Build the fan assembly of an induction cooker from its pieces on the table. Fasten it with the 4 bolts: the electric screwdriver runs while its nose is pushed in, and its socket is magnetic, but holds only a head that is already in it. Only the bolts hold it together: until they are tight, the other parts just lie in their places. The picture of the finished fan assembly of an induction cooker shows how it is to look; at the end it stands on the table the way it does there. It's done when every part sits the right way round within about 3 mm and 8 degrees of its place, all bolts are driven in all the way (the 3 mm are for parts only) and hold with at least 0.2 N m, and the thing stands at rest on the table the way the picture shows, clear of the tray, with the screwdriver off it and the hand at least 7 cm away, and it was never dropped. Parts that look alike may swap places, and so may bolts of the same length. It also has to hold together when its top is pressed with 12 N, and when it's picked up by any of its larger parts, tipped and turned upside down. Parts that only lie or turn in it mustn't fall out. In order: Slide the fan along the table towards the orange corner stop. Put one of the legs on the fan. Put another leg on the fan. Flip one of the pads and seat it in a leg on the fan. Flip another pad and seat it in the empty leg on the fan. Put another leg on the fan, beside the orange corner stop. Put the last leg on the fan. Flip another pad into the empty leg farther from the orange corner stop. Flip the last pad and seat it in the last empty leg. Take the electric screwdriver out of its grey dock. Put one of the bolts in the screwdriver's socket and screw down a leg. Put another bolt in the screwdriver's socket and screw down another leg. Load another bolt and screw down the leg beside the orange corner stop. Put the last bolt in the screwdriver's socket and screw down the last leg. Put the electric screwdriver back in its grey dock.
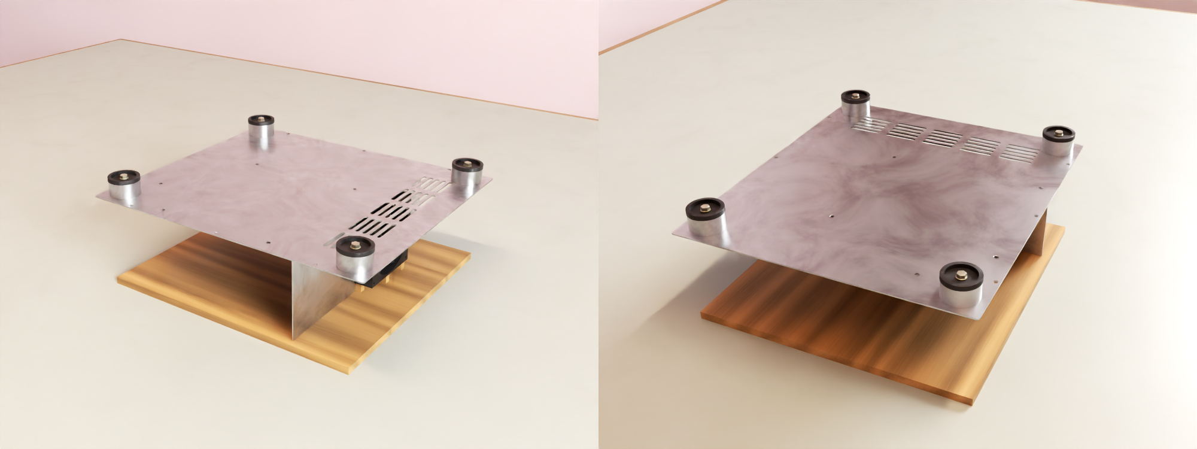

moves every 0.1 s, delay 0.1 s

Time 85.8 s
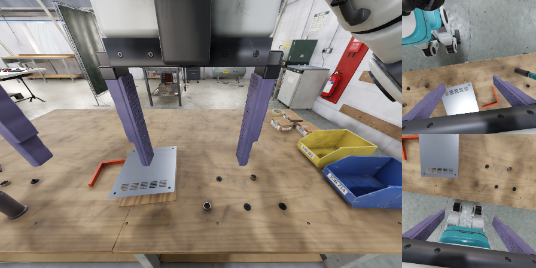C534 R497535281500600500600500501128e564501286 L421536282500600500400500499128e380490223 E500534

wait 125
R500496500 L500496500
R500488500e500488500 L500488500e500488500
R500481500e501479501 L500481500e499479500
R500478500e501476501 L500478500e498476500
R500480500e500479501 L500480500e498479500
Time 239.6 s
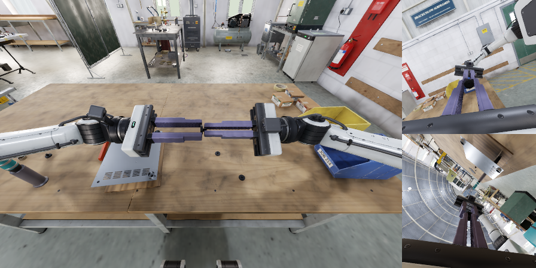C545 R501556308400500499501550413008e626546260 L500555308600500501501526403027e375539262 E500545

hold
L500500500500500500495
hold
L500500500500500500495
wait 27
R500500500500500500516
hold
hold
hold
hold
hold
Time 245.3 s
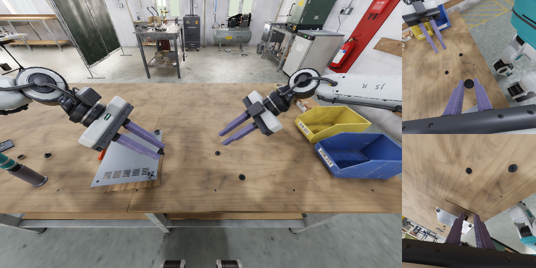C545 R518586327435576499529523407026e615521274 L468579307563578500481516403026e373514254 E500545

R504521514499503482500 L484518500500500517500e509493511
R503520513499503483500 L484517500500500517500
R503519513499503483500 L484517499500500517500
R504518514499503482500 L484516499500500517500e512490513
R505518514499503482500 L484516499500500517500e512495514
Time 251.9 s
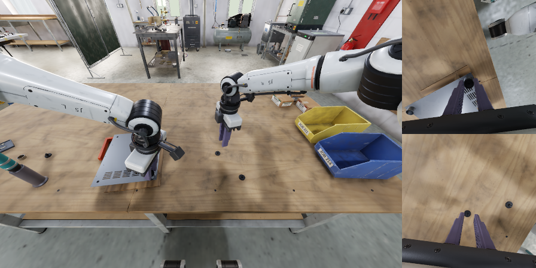C545 R524611345500600500527500404026e573515295 L455606304477597506475500403026e406505284 E500545

L501502500497500490500
L501501499497500489500
L501502499497500489500
L501502500498500491500
L501500500499500494500
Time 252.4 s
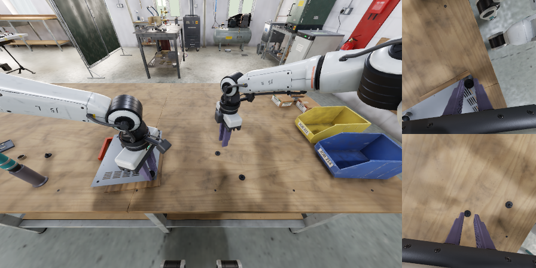C545 R524611345500600500527500404026e573515295 L456607304495600501475500403026e395510278 E500545

L501500500
L499500500
L498500501
L497500501
hold
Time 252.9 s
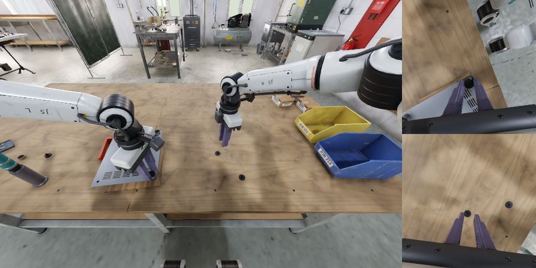C545 R524611345500600500527500404026e573515295 L456607304500600500475500403026e391511276 E500545

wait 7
L500500500500500500515
L500500500500500500510
hold
hold
hold
hold
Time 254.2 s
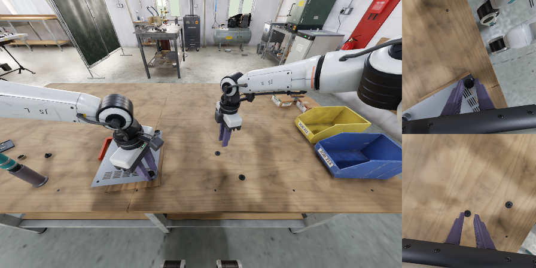C545 R524611345500600500527500404026e573515295 L455607304500600500475500403036e391511276 E500545

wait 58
R500501500
R499504500 L500497500
R497508500 L500492501
R494512500 L500485500e500491495
R492515501 L496478500499501500500
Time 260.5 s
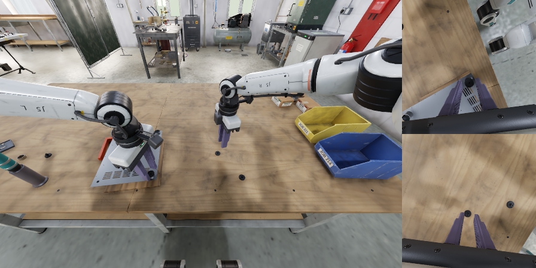C545 R523613345500600500527500404026e572516295 L455605305500600500475500403036e391511276 E500545

R493517500 L488469499499504500500
R494517500 L480463498500506500500
R496516499 L472465496500507500500
R498515500 L466469495500507500500e476498470
R499513501 L463472496500507501500
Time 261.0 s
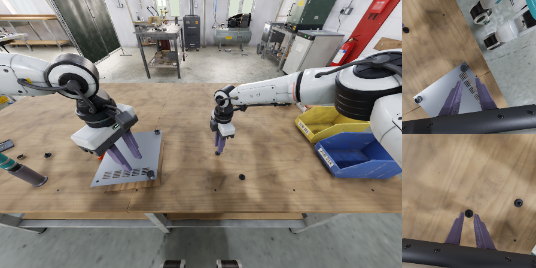C545 R520622345500600500527500404026e568522297 L445587303501600500466501406036e383506265 E500545

R499511500 L461474496500507501500
R500508500 L461474495499508501500
R500506500 L462474495499507501500
R500505500 L466476495500506501500
R500504500 L472479496500504501500
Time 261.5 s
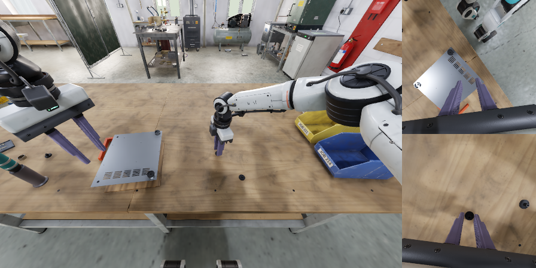C545 R520628345500600500527500404026e567526297 L424572300501600500453501412036e371511248 E500545

R500502500 L481486498499502501500
R500502500 L490492500
hold
L499499500
hold
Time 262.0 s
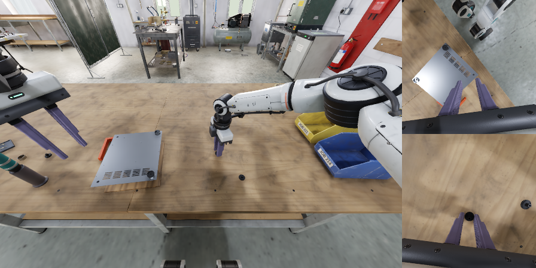C545 R520629345500600500527500404026e567527297 L417567300500600500450500413036e369513243 E500545

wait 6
R500500500500500500474
hold
hold
hold
hold
hold
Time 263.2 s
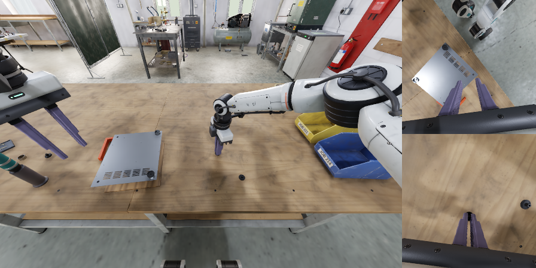C545 R520629345500600500527500404008e567527297 L417567300500600500451500413036e369513243 E500545

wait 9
R500498500 L503500500500500500505
R500496500 L508499501500500499500e503494502
R500491500 L515499502500500496500
R500484500 L521499503500499491500
R499475498500500503500 L524499503500498487497
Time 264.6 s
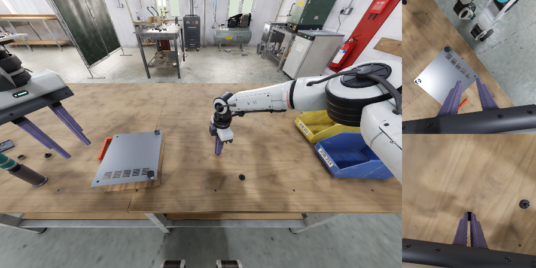C545 R520626345500600500527500404008e567525297 L420566300503600500451501413041e370511244 E500545

R498467494500500509500 L526498503500497484500
R497463492499500515500 L527497504500497483500
R497468491499500518500 L526497504499497483500
R497473490499500519500 L525497504499497483500
R496474489499500519500 L525496504499497482500
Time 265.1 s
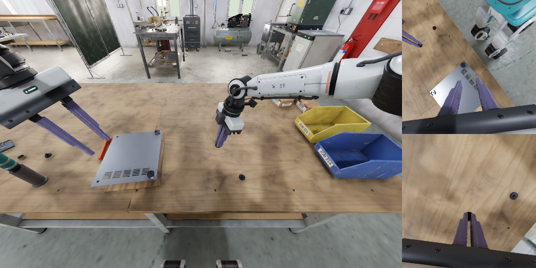C545 R519609342480598500526505404008e583518293 L435565302531595500457514411038e368515244 E500545

R497473488500500519500 L526496503499498482500
R497474487500500519500e536505481 L526496503499498483500e497506496
R497475486499500519500 L526495503499497483500
R497474485499500519500 L525495503498497482500
R497475484499500519500 L524495503498498482500
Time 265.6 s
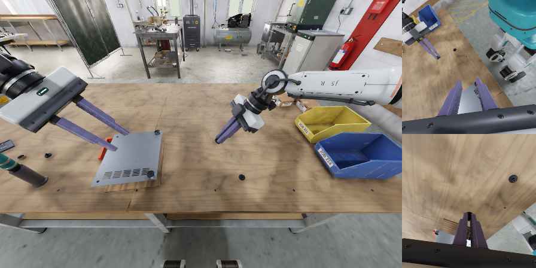C545 R517595335447585500522514404008e604520283 L449562304560580501468525408038e367519242 E500545

R498475485500500519500 L524495503498498483500
R498475484500499519500 L524495502498498483500
R498474483500499519500 L524494502498498483500
R497473482499500519500 L523494503498499483500
R496473482499500519500 L523494504498499482500
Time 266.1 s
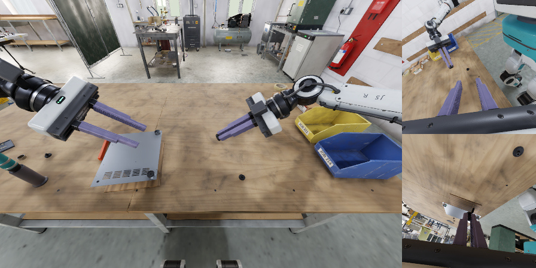C545 R516580326420560500516521404008e619529271 L462560306583556500481529406038e366524242 E500545

R496474483500499519500 L522494504498498482500
R496475483500499519500 L522495503497498483500
R495476482500500519500 L522496501497499483500e503506510
R494476483500500519500 L522496501498500483500
R490476483500500519500 L523496501498499483500
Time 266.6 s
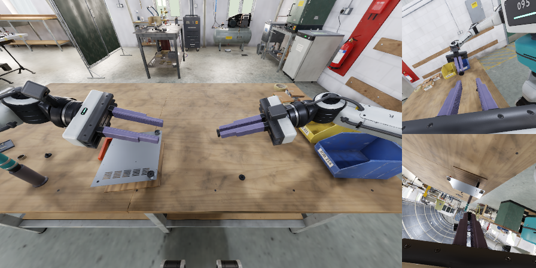C545 R513566316404528500508525403008e627539260 L475557307597525500493529404038e367529246 E500545

R485476482500499518500 L525496501497499484500
R481481485500499515500e498512501 L526496501498500487500
R478490491499500508500 L524498500499500493500
R480496497499500503500 L518499500
R488499499 L511499499
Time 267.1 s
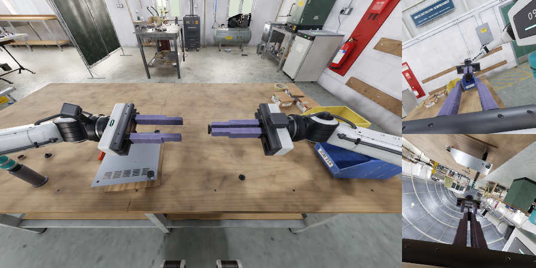C545 R505555308400500499501526403008e627546258 L489555308600501500500526403038e371535255 E500545

R494500500 L506499499
L503500499
L501500500500500499500
hold
hold
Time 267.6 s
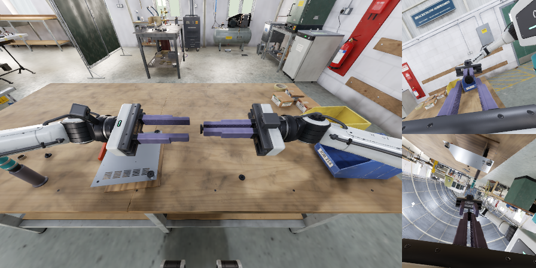C545 R501555308400500499501526403008e626547260 L492555308600500501501526403038e372536258 E500545

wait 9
L501500500
L503500500
L507500500
L510500500
L512500500e505497508
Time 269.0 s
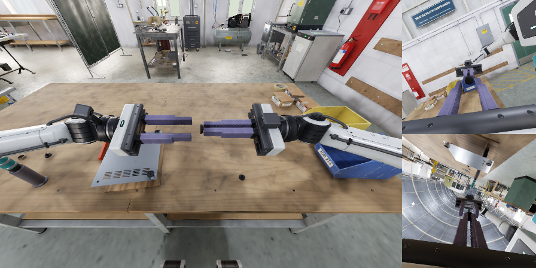C545 R501555308400500499501526403008e626547260 L494555308600500501501526403038e372536259 E500545

Re500500500 L511500499
L509501500e503499506
L507501500
L505498500
L503500500
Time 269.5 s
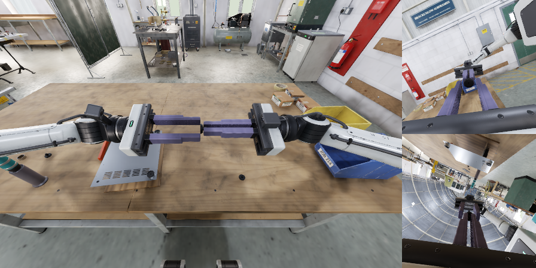C545 R501555308400500499501526403008e626547260 L499555308600500500500526403038e375536262 E500545

hold
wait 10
L501500500500500500495
hold
L500500500500500500495
L500500500500500500504
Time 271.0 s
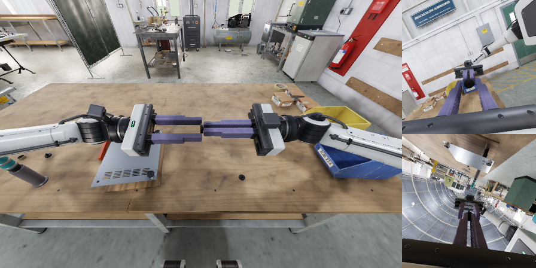C545 R501555308400500499501526403008e626547260 L500555308600500501501526403037e375536263 E500545

L500500500500500500504
hold
hold
L500500500500500500504
L500500500500500500504
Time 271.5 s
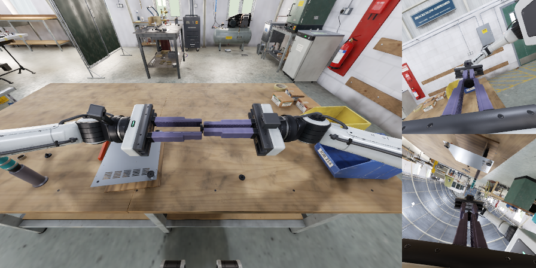C545 R501555308400500499501526403008e626547260 L500555308600500501501526403026e375536263 E500545

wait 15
R500500500501500500516
hold
R500500500500500500500
hold
hold
R503500500 L497500500
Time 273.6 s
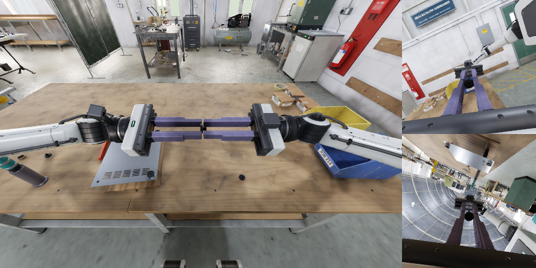C545 R501555308400500499501526403024e626547260 L500555308600500501501526403026e375536263 E500545

R506500500 L493500500
R512500499 L485501501500500501500
R518501499500500499500 L477503503500500503500
R526503499501500495500 L473508507500500508500
R533504500502500490500 L473513511500500514500
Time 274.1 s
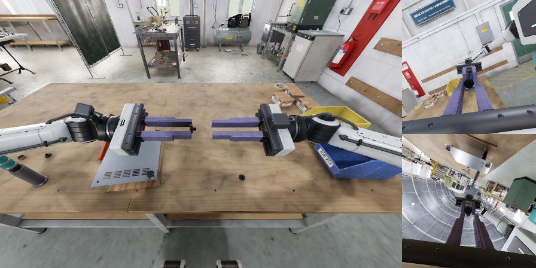C545 R508555307400501499501526404024e628546257 L492556309600503501500526403026e372535259 E500545

R532505499502499486500 L475515514500501517500
R527505499502499483500 L477516516500501518500
R524506499503499482500 L479517517500500517500
R523505498503499482500 L481518517500499517500e507480507
R524505498503499482500 L482518518500500518500
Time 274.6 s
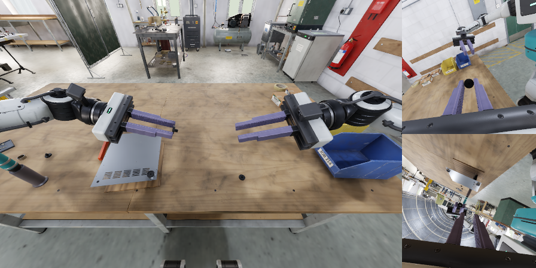C545 R524558307405530499510529405024e633537248 L479565317594534500492524403026e372526257 E500545

R525506497503498483500e502487495 L482518520500500518500
R525506498502498483500 L482519520500500517500
R525506498502499482500 L483518520500500517500e513488513
R525505497502498482500e500493499 L483518520500500518500e514493513
R525504496502498482500 L483517520500500518500
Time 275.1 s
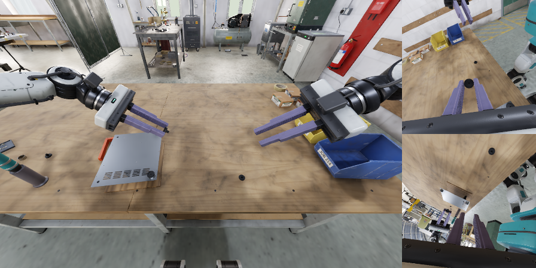C545 R538561306420561500522529407024e634531245 L469575328578563500484520403026e378516264 E500545

R525505497503498482500 L484516520501500517500
R525506497502497482500 L484517520501500517500e517493517
R526505497501497483500 L484517521500500517500
R526505497501498483500 L483518521500499517500
R526504496502497482500 L483518520500500518500e522497517
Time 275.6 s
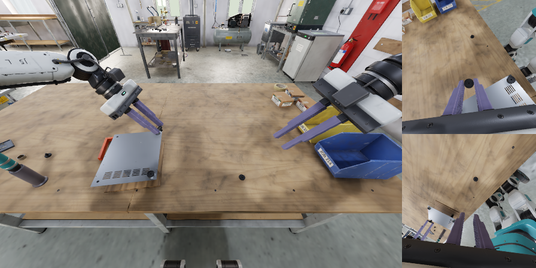C545 R553564304445583499535523409024e633527246 L459584339553585499478513403026e388512273 E500545

R526503496502497482500 L482516521501500518500
R526503497501497482500 L482516521501500517500e524500518
R527503496500497482500 L482515521500500517500e524505518
R527503496500497482500 L482516521500500517500
R527503496501497482500 L481515521501500517500
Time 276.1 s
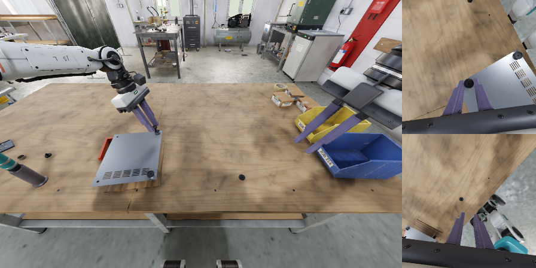C545 R568566302476597500546511412024e632523249 L449593351523597499475505403026e401512284 E500545

R527502496500498484500 L481514521501500515500e525511515
R527501497500498487500 L481514520501500513500
R522501498500498491500 L485512516500500508500
R515501498 L492507510
R507500498 L497504505501500501500
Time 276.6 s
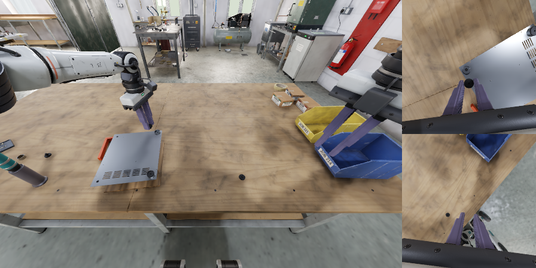C545 R581566301500600500550500414024e631521249 L440600361501600499475499403026e415517291 E500545

R502500499500500499500 L499501501
hold
hold
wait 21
L501500500
L504500500500500502500
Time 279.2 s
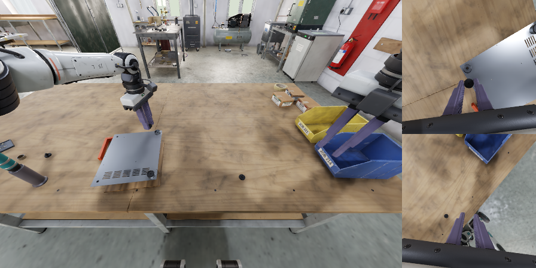C545 R582566300501600500550500414024e632522249 L440601361500600500474500403026e415518292 E500545

L507500499501500506500
L510500497503500510500e509494502
L512501496504500512500
L513501496504500514500e518497504
L511503498503500512500
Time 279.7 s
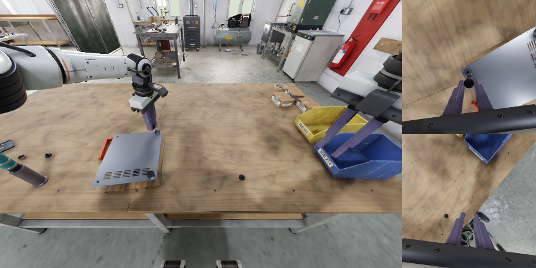C545 R582567300501600500550500414024e632522249 L444602360487599503475500403026e420516293 E500545

L506506499502500506500
L502507499500500502500e501507502
L500506499
L500505499
L500503500
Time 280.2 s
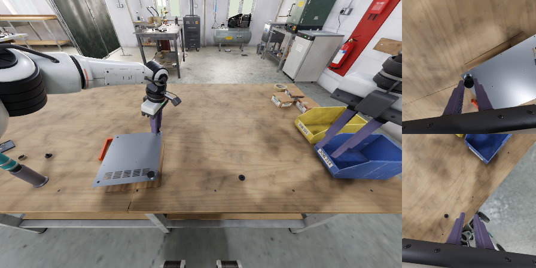C545 R582567300501600500550500414024e632522248 L447605359475597506474499403026e425519295 E500545

hold
hold
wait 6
L500501500
L500502500
L500503500
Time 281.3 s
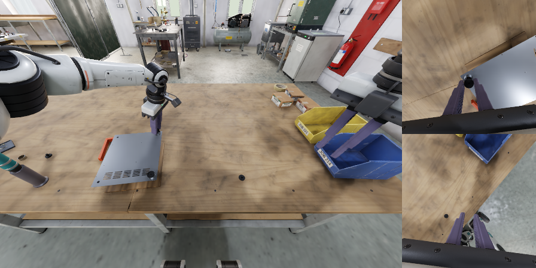C545 R582567300501600500550500414024e632522248 L447606359476597506475499403026e424519295 E500545

hold
L501502500
hold
hold
L501500500
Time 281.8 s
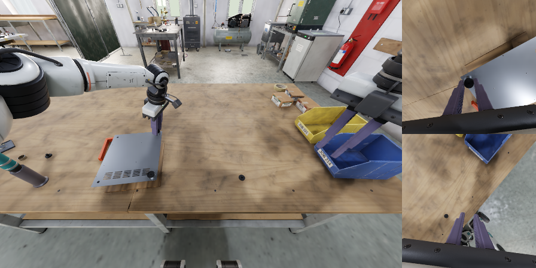C545 R582567300501600500550500414024e632522248 L447607359476597506475499403026e425520295 E500545

L502500499500500498500
L502501499499500495500
L501501499498500492500
L501501500497500490500
L501501500497500489500
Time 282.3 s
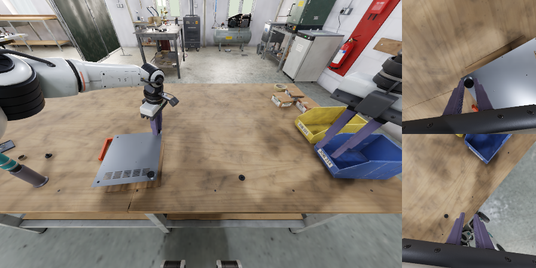C545 R582567300500600500550500414024e632522248 L448607359484599504474500403026e422521294 E500545

L502501500497500489500
L502501500498500491500
L501501500499500494500
L501501500499500497500
L500500500
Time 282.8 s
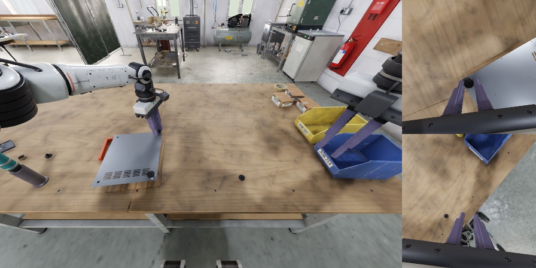C545 R582567300501600500550500414024e632522248 L449608359500600500474500403026e416524293 E500545

L499500500
L497500500
hold
L499500501
hold
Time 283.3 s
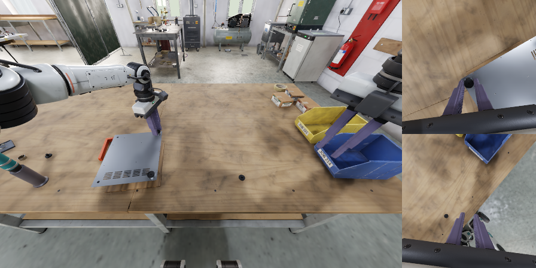C545 R582567300501600500550500414024e632522248 L448608359501600499474500403026e416524293 E500545

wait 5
L500500500500500500514
L500500500500500500510
hold
hold
hold
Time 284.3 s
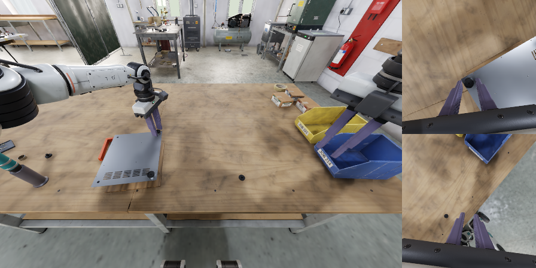C545 R582567300501600500550500414024e632522248 L448608359501600499474500403040e416524293 E500545

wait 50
L500499500
L500497500
L500492500
L499484499
L497477495
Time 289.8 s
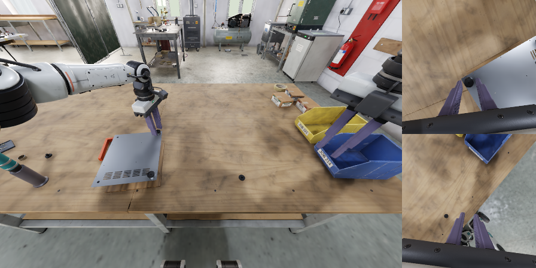C545 R582567300501600500550500414024e632522248 L448606359501600499474500403036e416524293 E500545

L494468486500502500500
L490465476500504500500
L484470467500505500500
L481476462500505500500
L479479460499505500500
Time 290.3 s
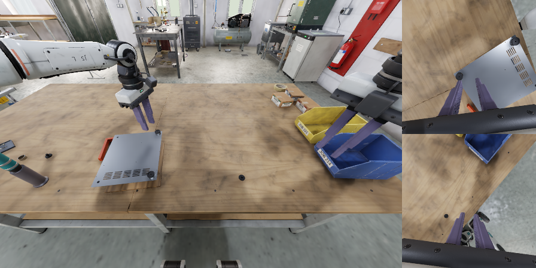C545 R582567300500600500550500414024e632522248 L444590349500600500470500405036e404513286 E500545

L478480460499506500500
L478482460499506500500
L478483459499505500500
L478484460499505500500e474497466
L477484460499505500500
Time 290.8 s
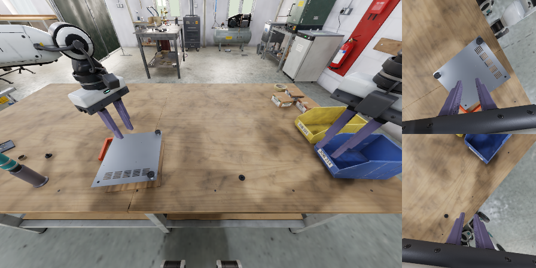C545 R582567300500600500550500414024e632522248 L432579327501600501460501408036e384509268 E500545

L477484459498505501500
L479484460498505501500
L481485465499504500500
L485486472499503500500
L489490480
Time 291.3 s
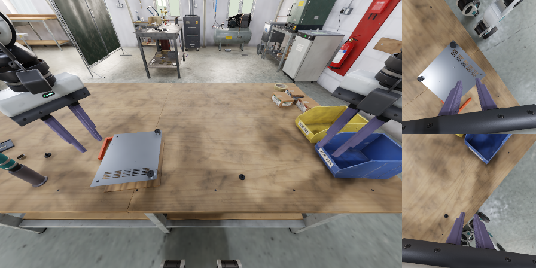C545 R582566300500600500550500414024e632522249 L420569306501600502452502412036e371511248 E500545

L494495488
L497498495
L499499499
hold
hold
